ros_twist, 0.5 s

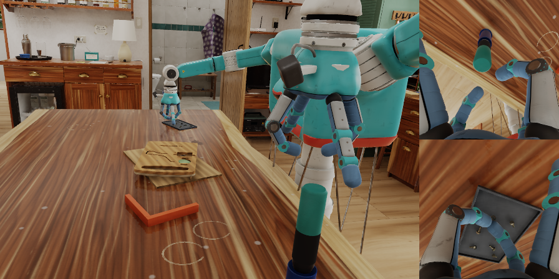R 467 -552 781, -1 0 -100, -99 -16 1, 0, tips 0 -5 111, 89 0 114, 0 6 111, -89 0 115. L 303 587 1030, 0 0 -100, 100 -1 0, 26, tips 0 20 111, 96 0 109, 0 -20 111, -92 0 112. Base. Camera 477 953 1166, -12 -95 -30, -99 12 5

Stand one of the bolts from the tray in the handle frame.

right_twist: {linear: {x: -0.001, y: 0.012, z: 0.009}, angular: {x: 0.00, y: 0.00, z: 0.00}}
right_gripper: {position: 0.000}
right_thumb: {thumb_x: 0.000, thumb_y: 0.000, thumb_z: 0.000}
right_index: {index_x: 0.005, index_y: 0.000, index_z: -0.005}
right_middle: {middle_x: 0.000, middle_y: 0.000, middle_z: 0.000}
right_ring: {ring_x: 0.000, ring_y: 0.000, ring_z: 0.000}
left_twist: {linear: {x: 0.000, y: 0.000, z: 0.000}, angular: {x: 0.00, y: 0.00, z: 0.00}}
left_gripper: {position: 0.026}
left_thumb: {thumb_x: 0.000, thumb_y: 0.000, thumb_z: 0.000}
left_index: {index_x: 0.000, index_y: 0.000, index_z: 0.000}
left_middle: {middle_x: 0.000, middle_y: 0.000, middle_z: 0.000}
left_ring: {ring_x: 0.000, ring_y: 0.000, ring_z: 0.000}
cmd_vel: {linear: {x: 0.000, y: 0.000}, angular: {z: 0.000}}
